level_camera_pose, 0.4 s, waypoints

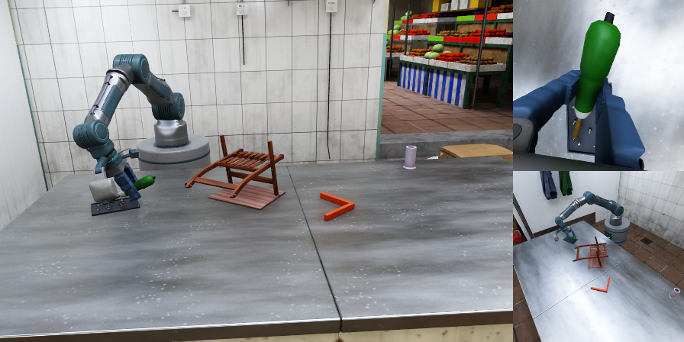R -410 494 1250, 33 90 29, 9 27 -96, 25. Base. Camera 534, -1 32 95, 100 3 0
R397624563533590529509527404025 B500500500

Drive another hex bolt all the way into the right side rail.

R395624563534589529510527404000
